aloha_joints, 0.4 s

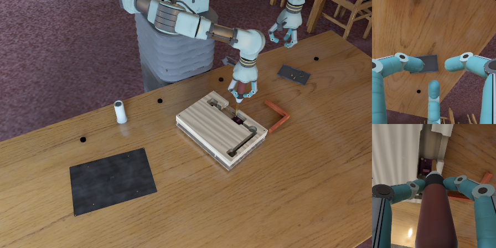R joints 105 1 -113 66 -92 90 126, 569 26 186, 0 1 -100, 8 100 1, 26, tips 0 -22 145, 22 11 145, -13 9 143. L joints 103 56 -88 109 -122 124 -115, 451 302 259, 0 0 -100, -59 -81 1, 34, tips 0 25 133, 22 -13 133, -22 -13 133. Torso joints 331. Base. Camera 1208 -555 1002, -56 30 -77, 45 89 1
[1.794, 0.984, -1.536, 1.909, -2.130, 2.157, -2.009, 0.24, 0.000, 0.025, 0.133, 0.022, -0.013, 0.133, -0.022, -0.013, 0.133, 1.835, 0.022, -1.980, 1.145, -1.609, 1.567, 2.204, 0.18, 0.000, -0.022, 0.145, 0.022, 0.011, 0.145, -0.013, 0.009, 0.143, 0.331, 0.000, 0.000, 0.000]

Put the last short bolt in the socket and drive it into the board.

[1.794, 0.984, -1.536, 1.909, -2.130, 2.157, -2.009, 0.24, 0.000, 0.025, 0.133, 0.021, -0.012, 0.133, -0.021, -0.012, 0.133, 1.836, 0.022, -1.980, 1.147, -1.611, 1.566, 2.206, 0.08, -0.002, 0.001, 0.133, -0.007, -0.007, 0.125, 0.011, -0.006, 0.125, 0.331, 0.000, 0.000, 0.000]
